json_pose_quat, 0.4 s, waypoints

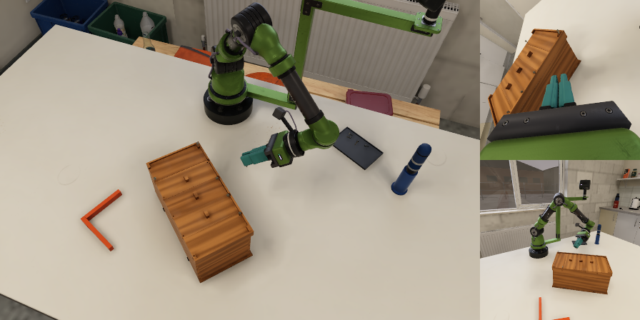R 295 177 162, 27 -81 -52, -93 -8 -36, 6. Camera 871 370 1014, -54 -20 -82, -36 93 1
{"arm": {"position": [0.295, 0.177, 0.162], "rotation": [0.193, 0.582, -0.651, 0.448], "gripper": 0.006}}

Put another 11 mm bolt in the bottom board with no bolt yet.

{"arm": {"position": [0.351, 0.111, 0.187], "rotation": [0.323, 0.634, -0.505, 0.488], "gripper": 0.000}}
